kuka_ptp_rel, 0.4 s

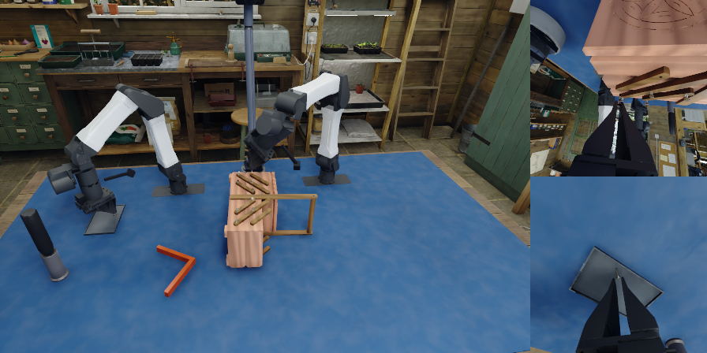R joints -55 8 117 55 90 -11, 194 -508 30, -1 1 -100, 70 71 0, 11. L joints 51 4 91 61 51 -54, 227 -27 191, -28 -65 -71, 92 -40 0, 6. Camera 1113 -134 744, -82 14 -55, 15 99 2

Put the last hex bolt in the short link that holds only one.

R: PTP_REL {A1 -0.32, A2 0.14, A3 0.32, A4 -0.82, A5 0.04, A6 -0.45}
L: PTP_REL {A1 0.03, A2 -0.05, A3 0.06, A4 -0.02, A5 0.02, A6 0.00}
L: GRIP(0.0)
